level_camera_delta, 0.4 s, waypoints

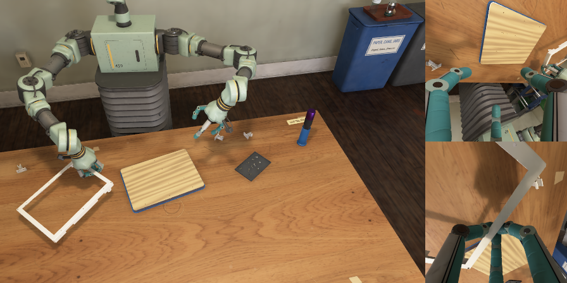R -469 1077 834, 13 97 19, 54 -23 81, 0, tips 0 -10 142, 5 4 140, -5 3 140. L -28 932 946, -52 85 5, -34 -16 -93, 97, tips 0 57 147, 49 -28 147, -49 -28 147. Base. Camera 1165, 1 73 68, 100 -2 0

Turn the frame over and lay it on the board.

R583437504515546480516t500519488i478487481m522487481 L502476491534460522484t500491500i489506499m511506499 B500499500
